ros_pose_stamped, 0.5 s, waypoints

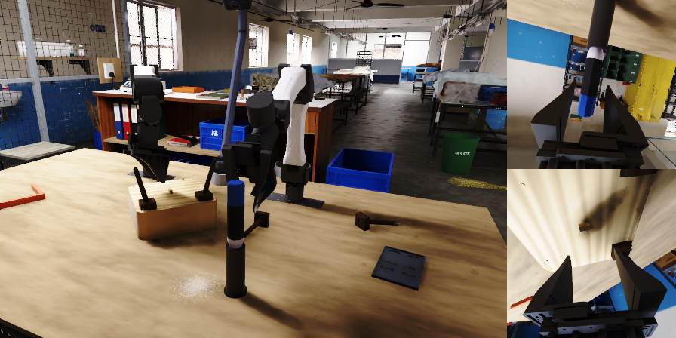R 371 -11 892, 28 2 -96, 56 80 18, 74. L 542 331 937, 89 6 -44, -6 100 0, 52. Camera 1135 604 1220, -88 -37 -30, -39 92 2
right_pose: {position: {x: 0.3710, y: -0.0108, z: 0.8919}, orientation: {x: 0.308, y: 0.940, z: 0.053, w: 0.134}}
right_gripper: {position: 0.0742}
left_pose: {position: {x: 0.5418, y: 0.3305, z: 0.9372}, orientation: {x: -0.027, y: 0.849, z: 0.017, w: 0.527}}
left_gripper: {position: 0.0523}

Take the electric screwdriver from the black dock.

right_pose: {position: {x: 0.3710, y: -0.0110, z: 0.8919}, orientation: {x: 0.308, y: 0.940, z: 0.053, w: 0.134}}
left_pose: {position: {x: 0.5820, y: 0.3372, z: 0.9335}, orientation: {x: -0.028, y: 0.844, z: 0.021, w: 0.535}}
left_gripper: {position: 0.0463}
